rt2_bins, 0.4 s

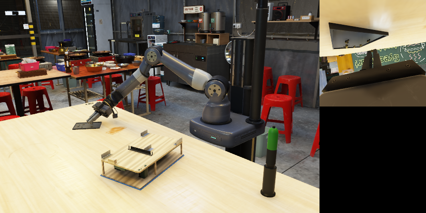R 544 -476 803, 88 8 -47, -15 98 -11, 6. Base. Camera 1184 949 1332, -60 -75 -29, -78 63 -3

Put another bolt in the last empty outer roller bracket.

0 147 194 138 79 163 153 255 128 128 128
